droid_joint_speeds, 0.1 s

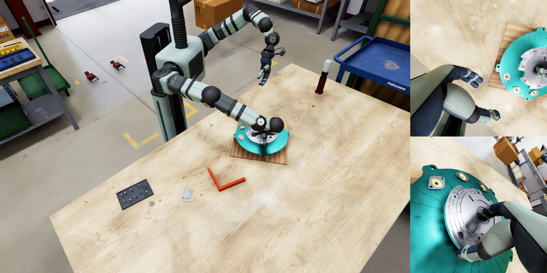R joints 101 15 24 41 -24 -83 -98, 577 -168 64, -3 -2 -100, -47 88 -1, 62, tips 12 3 105, 19 78 105, 6 77 106, -8 36 47. L joints 124 31 75 93 69 -43 60, 473 50 235, -17 -85 -50, -10 -49 87, 55, tips 13 -5 105, 20 -73 105, 6 -73 105, -9 -34 55. Torso joints 629. Base. Camera 776 -1027 983, -36 59 -72, 88 46 -7

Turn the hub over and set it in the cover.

[-0.03, 0.00, -0.01, -0.01, -0.01, 0.02, -0.01, 0.42, 0.000, 0.000, 0.000, 0.000, 0.000, 0.000, 0.000, 0.000, 0.000, 0.000, 0.000, 0.000, 0.00, 0.00, 0.00, 0.00, 0.00, 0.00, 0.00, 0.31, 0.000, 0.000, 0.000, 0.000, 0.000, 0.000, 0.000, 0.000, 0.000, 0.000, 0.000, 0.000, 0.000, 0.000, 0.000, 0.00]
